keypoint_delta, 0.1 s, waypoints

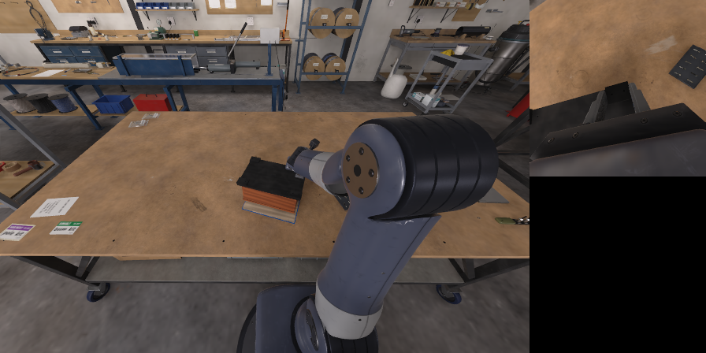R 156 499 537, 21 73 64, 95 0 -31, 42. Base. Head 0 45. Camera 698, 0 71 70, 100 0 0

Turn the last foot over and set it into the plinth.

R500500501510501496491500502 B500499500 E501498
